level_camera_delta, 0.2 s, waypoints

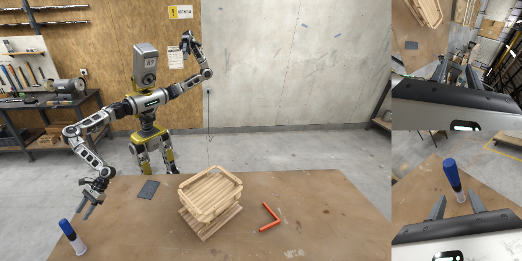R -551 746 543, -48 60 -64, -80 0 60, 52. L -75 180 1238, -9 43 -90, -5 -90 -43, 44. Base. Camera 944, -2 51 86, 100 4 0

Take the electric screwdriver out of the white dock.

R492511488500498500500 L500500500 B500500500
